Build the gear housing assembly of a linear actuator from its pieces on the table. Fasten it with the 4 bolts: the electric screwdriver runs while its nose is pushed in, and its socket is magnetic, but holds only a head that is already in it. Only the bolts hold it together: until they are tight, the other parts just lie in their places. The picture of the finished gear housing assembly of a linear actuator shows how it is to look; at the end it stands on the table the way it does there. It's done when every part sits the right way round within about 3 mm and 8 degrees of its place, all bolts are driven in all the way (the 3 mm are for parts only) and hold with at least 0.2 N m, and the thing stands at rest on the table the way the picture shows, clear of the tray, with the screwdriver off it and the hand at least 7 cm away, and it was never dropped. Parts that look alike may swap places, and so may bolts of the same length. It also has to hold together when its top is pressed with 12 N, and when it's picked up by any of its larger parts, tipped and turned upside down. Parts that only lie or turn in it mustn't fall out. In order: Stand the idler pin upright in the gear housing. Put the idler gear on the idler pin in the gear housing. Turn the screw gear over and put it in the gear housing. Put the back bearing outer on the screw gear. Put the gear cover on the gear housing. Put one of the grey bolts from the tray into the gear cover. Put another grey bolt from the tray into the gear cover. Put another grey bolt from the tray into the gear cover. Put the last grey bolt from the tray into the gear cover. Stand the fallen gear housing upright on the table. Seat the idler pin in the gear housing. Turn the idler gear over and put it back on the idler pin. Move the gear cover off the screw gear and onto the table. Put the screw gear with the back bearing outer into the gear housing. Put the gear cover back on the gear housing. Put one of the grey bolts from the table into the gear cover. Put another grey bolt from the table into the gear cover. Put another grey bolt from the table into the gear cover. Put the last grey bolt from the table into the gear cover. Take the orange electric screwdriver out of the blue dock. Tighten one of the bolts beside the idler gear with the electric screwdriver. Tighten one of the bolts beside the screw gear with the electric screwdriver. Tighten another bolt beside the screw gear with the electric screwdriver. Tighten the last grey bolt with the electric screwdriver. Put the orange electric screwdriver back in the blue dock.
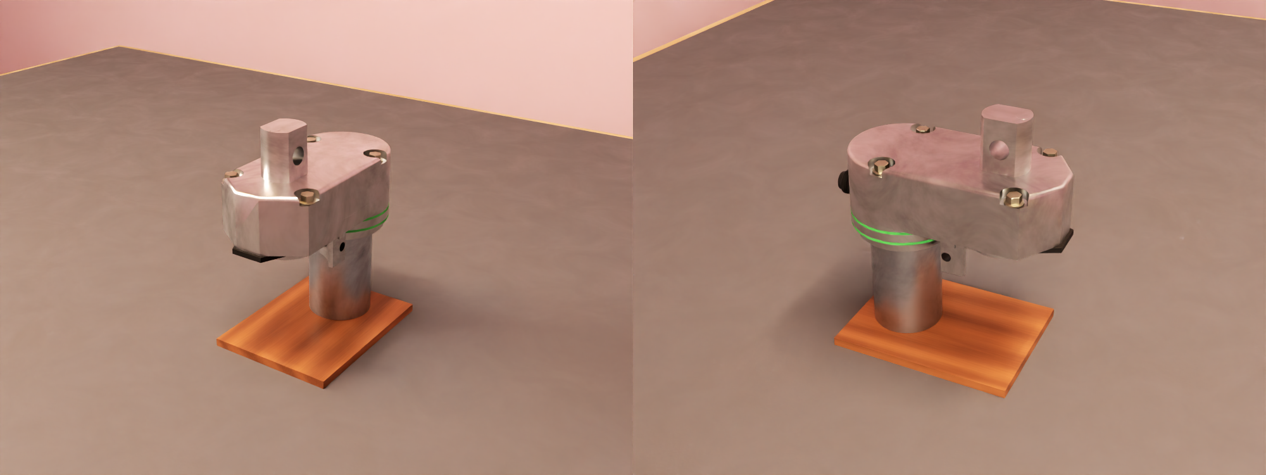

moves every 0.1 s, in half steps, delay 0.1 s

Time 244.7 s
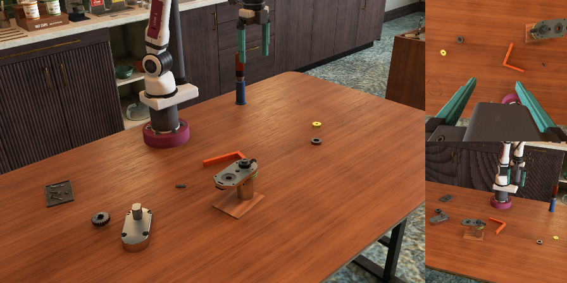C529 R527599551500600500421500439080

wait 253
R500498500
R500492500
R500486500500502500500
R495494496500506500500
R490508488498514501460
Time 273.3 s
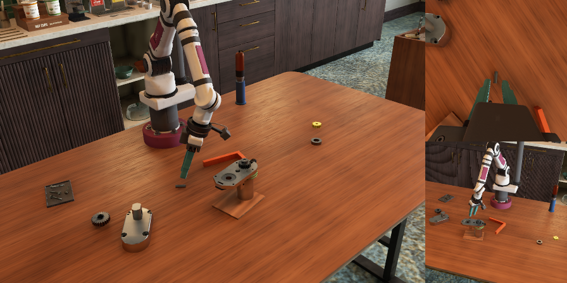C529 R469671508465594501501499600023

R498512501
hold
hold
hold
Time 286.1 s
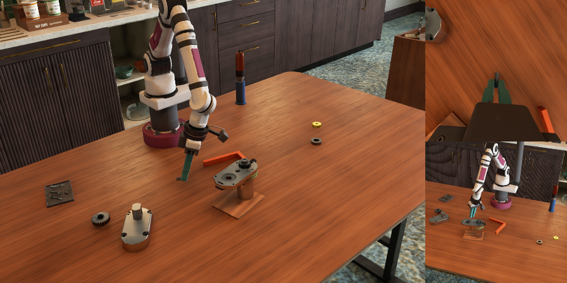C529 R470673507473596500501500600008

R538458474498496456500
R542456473500496451500
R542458473500496451500
R544458472501494450500
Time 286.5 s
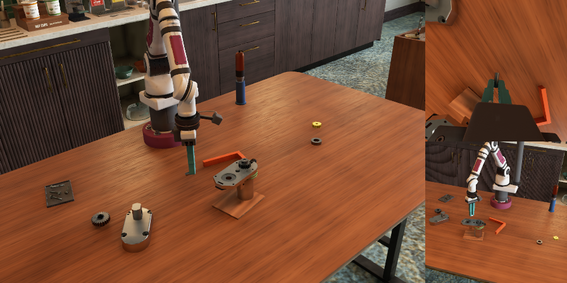C529 R478665502504600499499501600008

R547460473500494448500
R551458475503494444500
R553456476504494443500
R553456476504494443500
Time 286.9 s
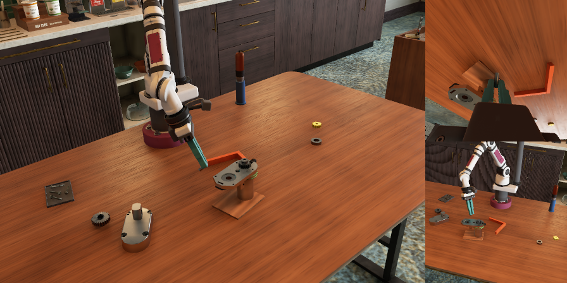C529 R487656497541591501495501600008

R553458476506494442500
R553462476506494442500
R553466479508494441500
R549470481508496445500
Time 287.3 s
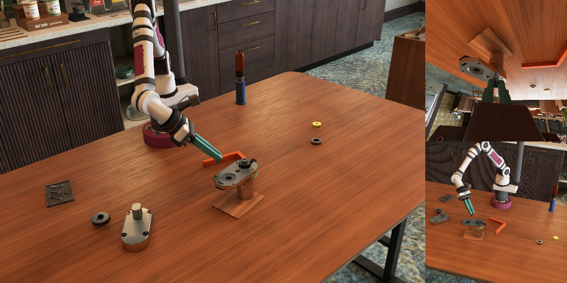C529 R498648491573568507490501600008

R543474482508496453500
R536482487508496460500
R529492489506496468500
R519506493505498478500
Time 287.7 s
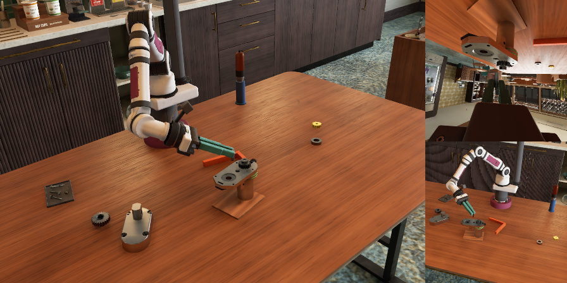C529 R507643488590542512487499599008

R512520497504498488500
R506524499501500494500
R500522500
R498512501
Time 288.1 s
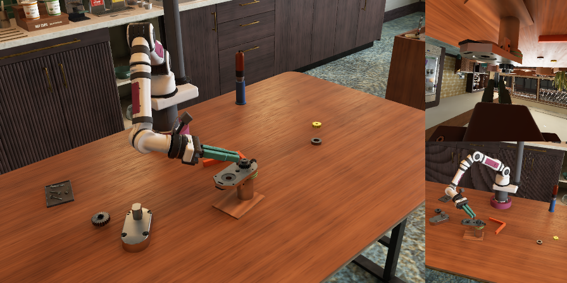C529 R509647487593534514486499599008

hold
hold
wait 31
R500502500
hold
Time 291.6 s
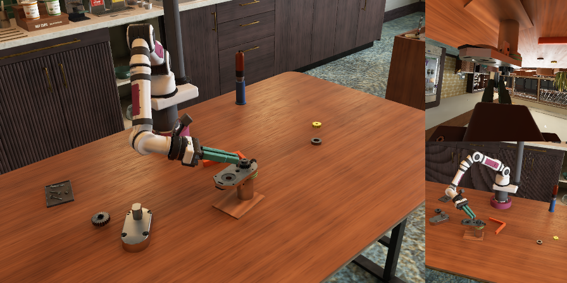C529 R509648487593534513486499599008

R501504502
R500508500
R500510500
R500510500
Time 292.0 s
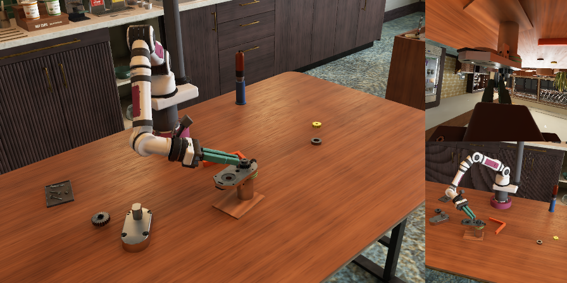C529 R509649487593534513486499599008

R500510500
R497510499
R497510499
R500512500
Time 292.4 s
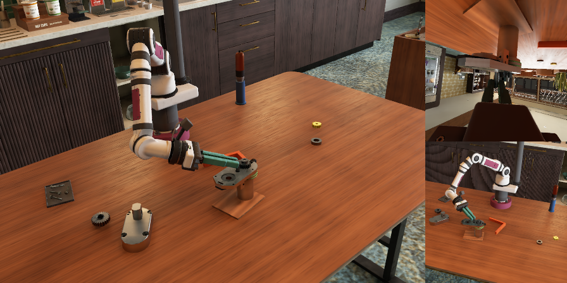C529 R508651487593534513486499599008

R503512501
R500510500
R500508500
R500506500
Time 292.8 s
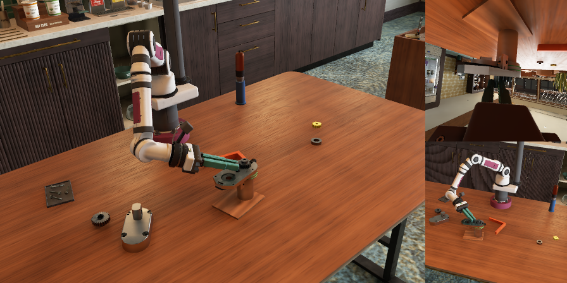C529 R509654487593534513486499599008

R500504500
R500504500
hold
hold
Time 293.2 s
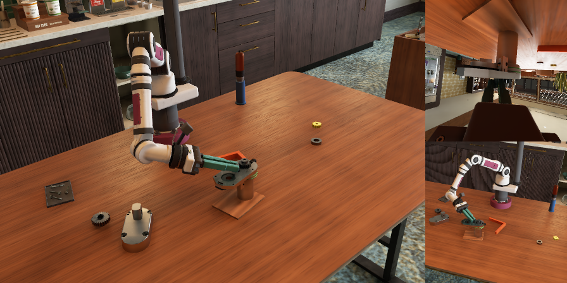C529 R509654487593534513486499599008

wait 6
R500502500501500502514
R500502500501500502507
hold
hold
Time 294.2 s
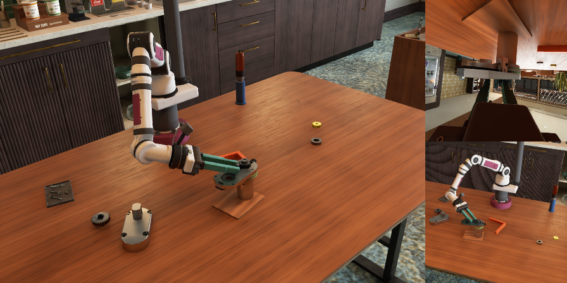C529 R509655487593534514486498599017

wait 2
R500498500
R497490499
R492480498
R487474499
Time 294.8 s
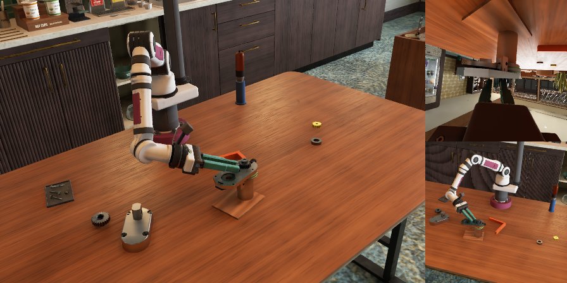C529 R508654487593534514486498599015

R487472499
R492478498
R496488500
hold
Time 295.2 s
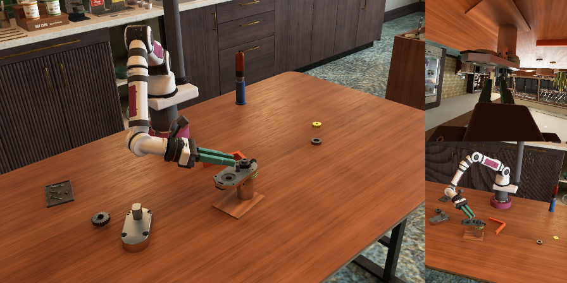C529 R506649486593534513486498599015

hold
R500500500
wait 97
R500496500
R500488500
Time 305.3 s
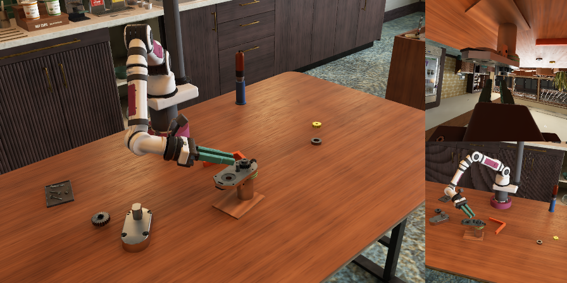C529 R506648487593534514486498599015

R503484505498498501535
R509486511497496502500
R518488522492490505500
R529488539486484508500
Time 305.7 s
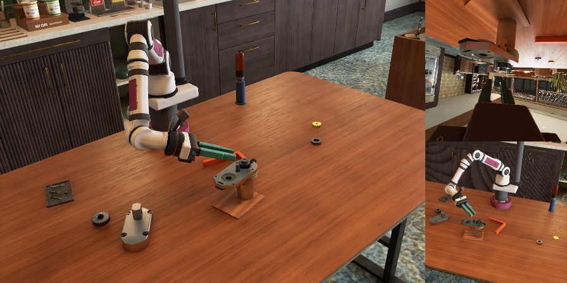C529 R507645488592536515484500599024

R540488555480476513500
R548488569476470515500
R550490575475466516500
R550496575474466514500
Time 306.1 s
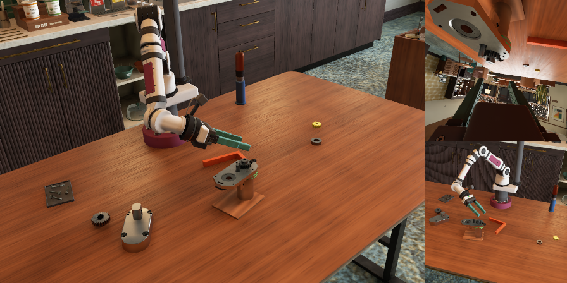C529 R516643500585547524467512594050

R550500575472464513500
R550502575472462513500
R550506575472462513500
R550508575474462511500
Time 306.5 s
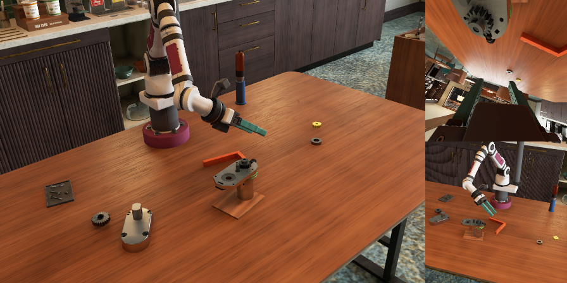C529 R527642515572561533443525578050

R551508577474462511500
R552510576474460511500
R551514574475460509500
R549514571476460508500
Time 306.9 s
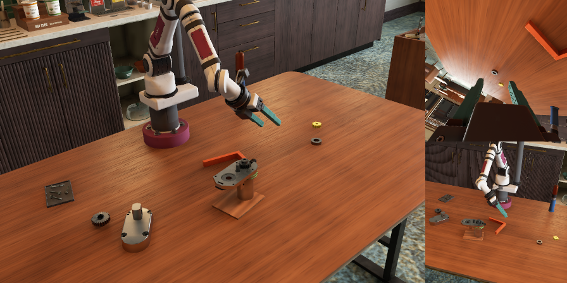C529 R538644531556573538422532554050

R547514572475460506500
R549512571475460506500
R551514567475460506500
R553516566475460506500
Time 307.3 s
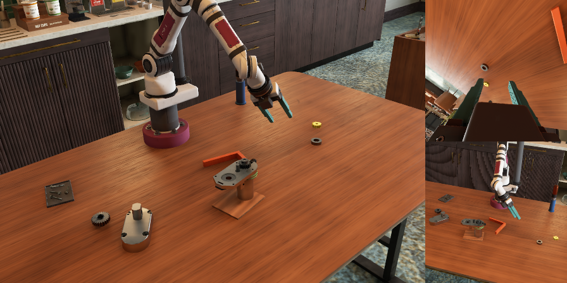C529 R548647546541583538409534523050

R550516565475458506500
R548516565477458505500
R548518565477458505500
R547522567477458505500
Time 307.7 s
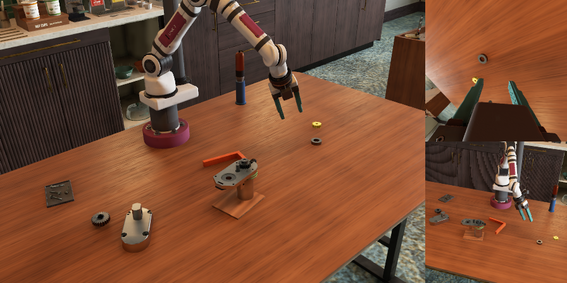C529 R557650558527590533405531493050

R547524567479458504500
R546526566479458504500
R548528565479458504500
R551530562479458504500
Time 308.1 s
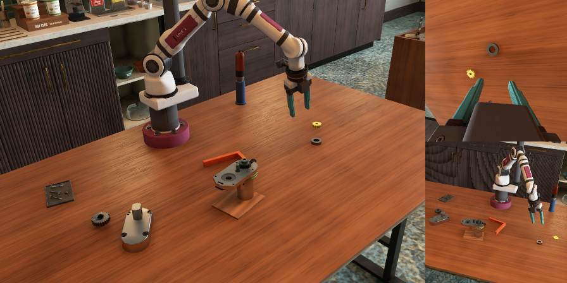C529 R568656573513596523413522456050

R553532561482458504500
R551534562482458504500
R550534561480460503500
R547534556482462502500
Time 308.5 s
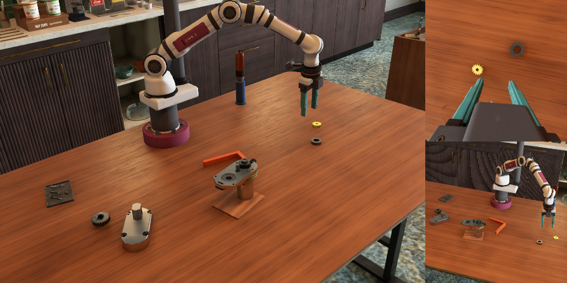C529 R579662586503599512430510430050

R540534548485468502500
R532530539488474500500
R524528527493482500500
R515534517496488500500
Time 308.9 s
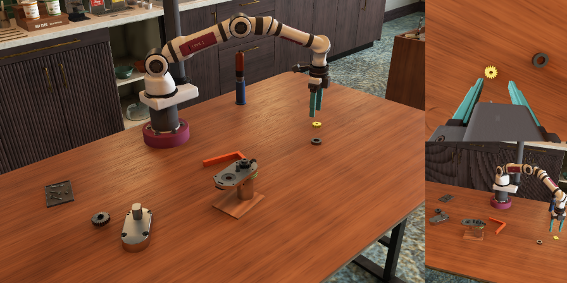C529 R586668595500600502445502416050

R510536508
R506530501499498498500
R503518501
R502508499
